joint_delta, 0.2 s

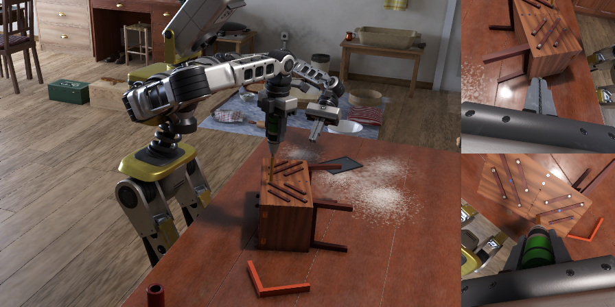R joints 118 26 -98 101 -64 91 4, 397 -67 306, 0 -1 -100, 93 -36 0, 37. L joints 71 76 -77 104 -49 66 -74, 401 231 193, 0 -76 -65, -100 0 0, 2. Torso joints 384. Base. Camera 987 -1352 885, -45 79 -41, 86 50 2

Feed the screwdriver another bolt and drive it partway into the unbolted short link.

R504497504493505506495463 L500500500500500499500498
